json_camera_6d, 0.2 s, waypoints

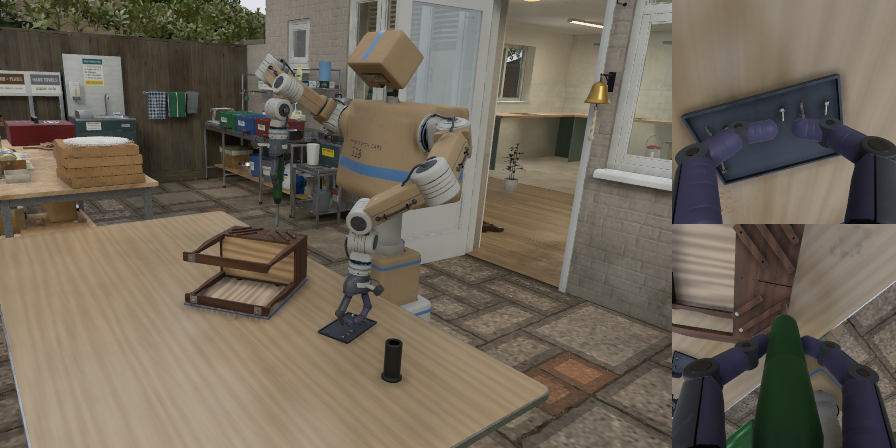R -187 -128 1633, -4 96 28, 16 -27 95, 23, tips 0 -19 145, 0 20 146. L 44 270 1353, -11 97 20, -71 7 -70, 10, tips 0 14 130, 0 -13 130. Base. Camera 654, 4 -96 -28
{"right": {"position": [-0.187, -0.128, 1.633], "rotation": [-0.986, -0.086, 0.144, 0.162, -0.274, 0.948], "gripper": 0.023, "thumb": [0.000, -0.019, 0.145], "index": [0.000, 0.020, 0.146]}, "left": {"position": [0.044, 0.270, 1.353], "rotation": [0.693, 0.221, -0.686, -0.713, 0.068, -0.698], "gripper": 0.010, "thumb": [0.000, 0.014, 0.130], "index": [0.000, -0.013, 0.130]}, "base": [0.000, 0.000, 0.000]}

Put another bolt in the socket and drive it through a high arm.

{"right": {"position": [-0.187, -0.126, 1.634], "rotation": [-0.986, -0.087, 0.144, 0.163, -0.275, 0.948], "gripper": 0.008, "thumb": [0.000, 0.009, 0.132], "index": [0.000, -0.021, 0.123]}, "left": {"position": [0.044, 0.270, 1.353], "rotation": [0.693, 0.221, -0.686, -0.713, 0.068, -0.698], "gripper": 0.010, "thumb": [0.000, 0.014, 0.130], "index": [0.000, -0.013, 0.130]}, "base": [0.000, 0.000, 0.000]}
